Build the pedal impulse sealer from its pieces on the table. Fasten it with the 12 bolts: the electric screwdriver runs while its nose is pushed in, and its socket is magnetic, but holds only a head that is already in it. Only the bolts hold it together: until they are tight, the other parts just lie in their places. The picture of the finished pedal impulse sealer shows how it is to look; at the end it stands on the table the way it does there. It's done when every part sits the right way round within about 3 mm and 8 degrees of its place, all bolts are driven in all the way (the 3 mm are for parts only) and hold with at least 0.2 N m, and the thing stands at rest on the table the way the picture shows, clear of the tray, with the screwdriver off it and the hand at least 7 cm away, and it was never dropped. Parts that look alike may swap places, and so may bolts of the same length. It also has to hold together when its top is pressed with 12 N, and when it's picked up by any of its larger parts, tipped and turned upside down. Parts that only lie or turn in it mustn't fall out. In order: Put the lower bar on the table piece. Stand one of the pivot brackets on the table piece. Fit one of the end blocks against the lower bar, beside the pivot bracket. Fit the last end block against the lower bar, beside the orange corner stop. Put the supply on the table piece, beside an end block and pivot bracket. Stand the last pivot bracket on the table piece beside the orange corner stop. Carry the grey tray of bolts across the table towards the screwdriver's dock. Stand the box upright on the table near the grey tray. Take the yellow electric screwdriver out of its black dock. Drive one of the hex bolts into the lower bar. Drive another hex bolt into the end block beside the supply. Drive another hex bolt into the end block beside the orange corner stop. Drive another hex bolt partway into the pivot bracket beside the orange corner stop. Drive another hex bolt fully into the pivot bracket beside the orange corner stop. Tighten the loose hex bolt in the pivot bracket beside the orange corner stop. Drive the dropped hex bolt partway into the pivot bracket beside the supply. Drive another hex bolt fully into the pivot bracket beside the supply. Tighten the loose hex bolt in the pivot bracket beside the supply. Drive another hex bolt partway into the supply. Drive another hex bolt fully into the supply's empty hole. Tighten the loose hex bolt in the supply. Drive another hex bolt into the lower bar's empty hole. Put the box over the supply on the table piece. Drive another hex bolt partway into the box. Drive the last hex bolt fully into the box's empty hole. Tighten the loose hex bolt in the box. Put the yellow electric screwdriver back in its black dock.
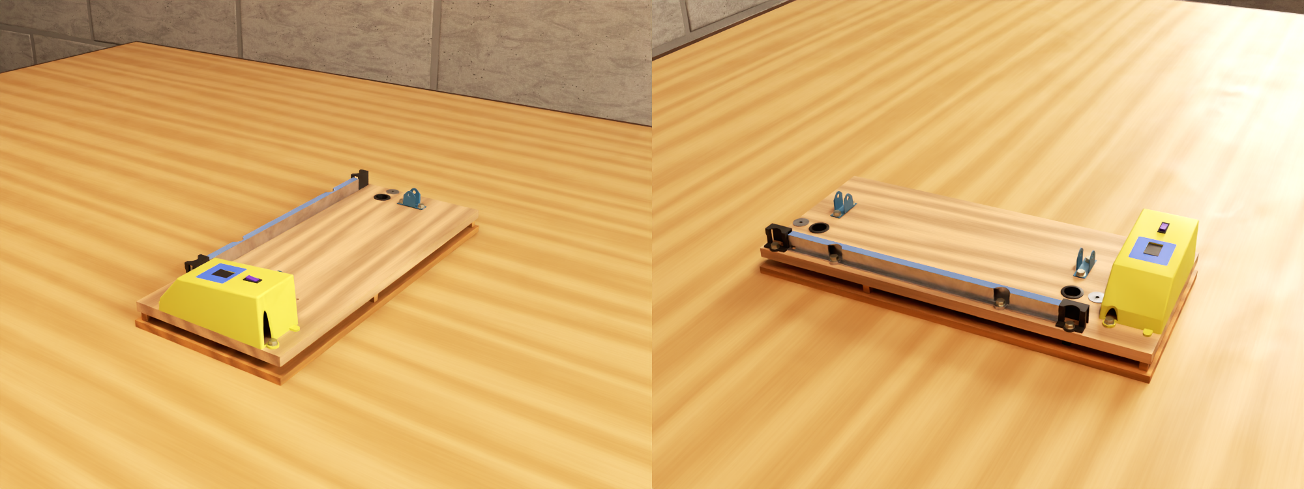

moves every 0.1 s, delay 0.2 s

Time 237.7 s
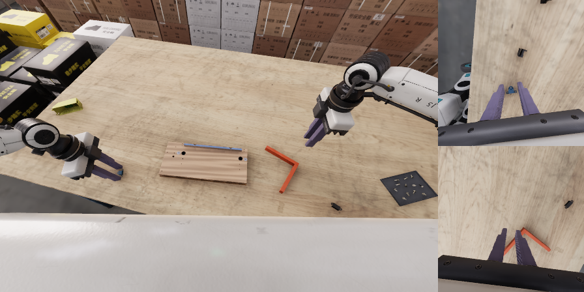C559 R577622329499600500489500401022e624550269 L410646309519598505485498599034e367540252

L500500500500500500497
hold
L500500500500500500497
hold
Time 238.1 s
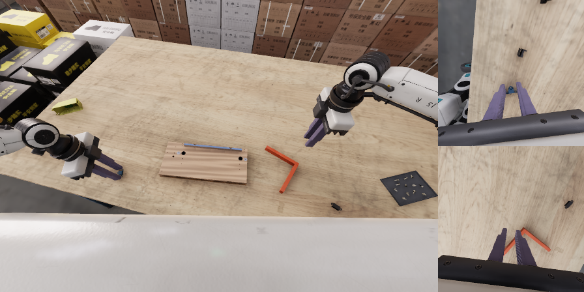C559 R577622329499600500489500401022e624550269 L410646310519598505485498599028e367540252

L500500499500500500497
hold
L500500500500500500497
hold
